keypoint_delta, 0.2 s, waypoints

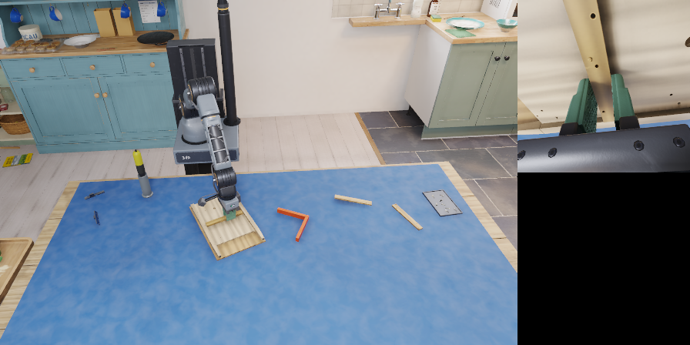R -143 1049 1091, 1 100 0, -45 0 89, 20. Base. Camera 1085, -2 61 79, 100 3 0

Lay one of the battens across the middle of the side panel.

R499500497491500518509500483 B500500500
